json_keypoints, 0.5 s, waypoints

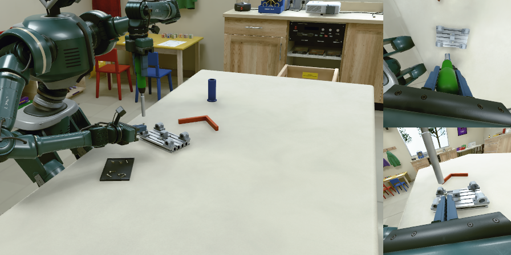R 363 -15 83, 26 95 -20, 96 -27 -1, 3. L 365 -2 292, 0 0 -100, 87 -50 0, 36. Base. Camera 1052 -1245 682, -34 85 -39, 93 37 -1
{"right": {"points": [332.3, -128.9, 106.5, 352.5, -12.4, 83.1, 374.5, -18.5, 82.9]}, "left": {"points": [365.2, -2.3, 412.4, 389.9, -15.8, 292.4, 341.1, 12.2, 292.4]}, "base": [0.0, 0.0, 0.000]}

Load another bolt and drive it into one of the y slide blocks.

{"right": {"points": [334.5, -122.1, 112.7, 355.6, -5.3, 92.1, 374.9, -10.5, 92.0]}, "left": {"points": [363.8, -2.9, 413.2, 384.0, -14.4, 293.3, 344.0, 8.6, 293.2]}}
